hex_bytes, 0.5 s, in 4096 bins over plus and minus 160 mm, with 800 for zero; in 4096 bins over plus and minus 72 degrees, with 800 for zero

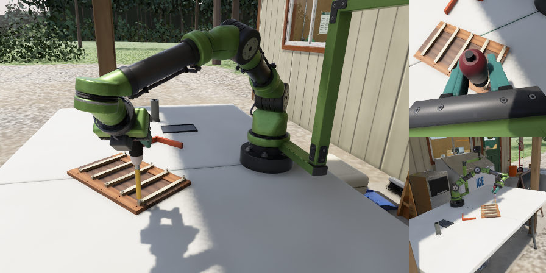R -143 218 593, 6 61 79, 100 -3 -6, 35. Camera 382, 1 33 94, 100 -2 0

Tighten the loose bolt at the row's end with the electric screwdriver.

7D9802823800800800BC1
